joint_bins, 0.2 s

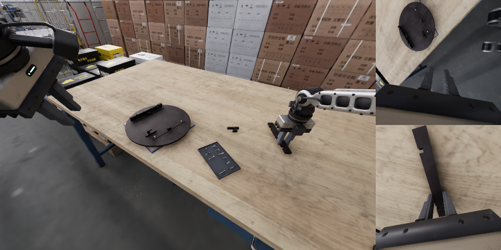R joints 96 66 -123 71 -77 65 16, 451 -501 20, 0 1 -100, -27 -96 -1, 23. L joints 120 50 -91 121 -81 88 -32, 407 156 299, 37 -7 -93, -90 23 -37, 24. Torso joints 346. Base. Head -13 40. Camera 123 -19 469, 75 -17 -64, -22 -97 0

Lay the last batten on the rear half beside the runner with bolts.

136 129 132 127 131 145 116 31 124 120 134 123 131 119 122 55 128 128 128 128 128 128
